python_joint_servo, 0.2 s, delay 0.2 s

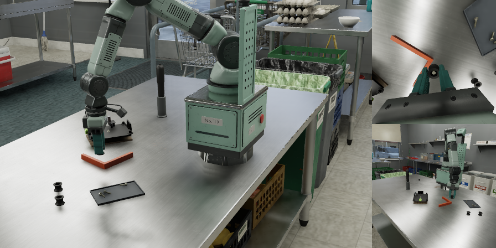R joints -36 51 12 106 -22 25 35, 331 300 79, 0 0 -100, -48 88 0, 27. Camera -629 1469 713, 44 -83 -35, -88 -47 -2
arm.servo_j([-0.622, 0.890, 0.210, 1.858, -0.393, 0.430, 0.618])
arm.gripper.move(0.027)

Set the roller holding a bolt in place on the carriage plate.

arm.servo_j([-0.384, 0.912, 0.255, 1.789, -0.432, 0.494, 0.382])
arm.gripper.move(0.022)
